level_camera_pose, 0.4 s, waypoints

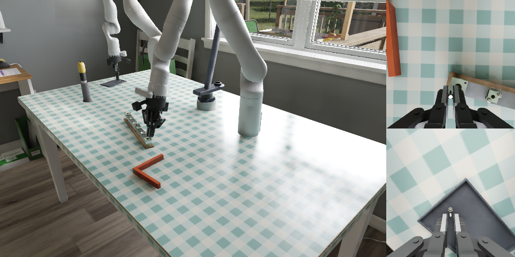R -507 545 1894, 0 100 0, 21 0 -98, 8. L -169 509 1015, -20 96 -19, -67 0 74, 6. Camera 1339, 0 44 90, 100 1 0
R373636723500600500521500402008 L458627504480596481433500574006

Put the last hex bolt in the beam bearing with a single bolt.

R373638723500600500521500402009 L458628504481597483433500574000
